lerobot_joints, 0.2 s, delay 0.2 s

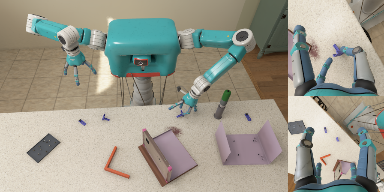R joints 140 91 -102 118 128 -98 -38, 335 -317 327, 0 1 -100, 0 100 1, 126, tips 0 -73 123, 72 0 123, 0 72 123, -72 0 123. L joints 112 75 -124 128 -78 31 -110, 384 219 57, 8 -38 -92, -98 -20 0, 33, tips 0 24 123, 88 0 115, 0 -22 123, -88 0 115. Torso joints 331. Base. Camera 1151 -21 1088, -65 2 -76, 3 100 -1
{"right_j1.pos": 140.2, "right_j2.pos": 91.0, "right_j3.pos": -102.4, "right_j4.pos": 117.5, "right_j5.pos": 128.4, "right_j6.pos": -98.4, "right_j7.pos": -37.9, "right_grip.pos": 100, "right_thumb_x.pos": 0.0, "right_thumb_y.pos": -72.6, "right_thumb_z.pos": 123.2, "right_index_x.pos": 72.4, "right_index_y.pos": 0.0, "right_index_z.pos": 123.3, "right_middle_x.pos": 0.0, "right_middle_y.pos": 72.4, "right_middle_z.pos": 123.3, "right_ring_x.pos": -72.4, "right_ring_y.pos": 0.0, "right_ring_z.pos": 123.3, "left_j1.pos": 112.0, "left_j2.pos": 75.2, "left_j3.pos": -124.3, "left_j4.pos": 128.1, "left_j5.pos": -77.9, "left_j6.pos": 31.4, "left_j7.pos": -109.5, "left_grip.pos": 26, "left_thumb_x.pos": 0.0, "left_thumb_y.pos": 23.6, "left_thumb_z.pos": 123.2, "left_index_x.pos": 88.4, "left_index_y.pos": 0.0, "left_index_z.pos": 114.8, "left_middle_x.pos": 0.0, "left_middle_y.pos": -22.5, "left_middle_z.pos": 123.0, "left_ring_x.pos": -88.4, "left_ring_y.pos": 0.0, "left_ring_z.pos": 114.8, "t1.pos": 331.2, "forward.pos": 0.0, "left.pos": 0.0, "turn_left.pos": 0.0}

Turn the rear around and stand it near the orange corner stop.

{"right_j1.pos": 140.2, "right_j2.pos": 91.0, "right_j3.pos": -102.4, "right_j4.pos": 117.5, "right_j5.pos": 128.4, "right_j6.pos": -98.4, "right_j7.pos": -37.9, "right_grip.pos": 100, "right_thumb_x.pos": 0.0, "right_thumb_y.pos": -72.5, "right_thumb_z.pos": 123.2, "right_index_x.pos": 72.3, "right_index_y.pos": 0.0, "right_index_z.pos": 123.3, "right_middle_x.pos": 0.0, "right_middle_y.pos": 72.3, "right_middle_z.pos": 123.3, "right_ring_x.pos": -72.4, "right_ring_y.pos": 0.0, "right_ring_z.pos": 123.3, "left_j1.pos": 113.9, "left_j2.pos": 77.4, "left_j3.pos": -122.4, "left_j4.pos": 128.5, "left_j5.pos": -74.2, "left_j6.pos": 34.8, "left_j7.pos": -111.6, "left_grip.pos": 31, "left_thumb_x.pos": 0.0, "left_thumb_y.pos": 26.6, "left_thumb_z.pos": 123.2, "left_index_x.pos": 94.9, "left_index_y.pos": 0.0, "left_index_z.pos": 109.4, "left_middle_x.pos": 0.0, "left_middle_y.pos": -26.5, "left_middle_z.pos": 123.1, "left_ring_x.pos": -94.9, "left_ring_y.pos": 0.0, "left_ring_z.pos": 109.4, "t1.pos": 331.2, "forward.pos": 0.0, "left.pos": 0.0, "turn_left.pos": 0.0}
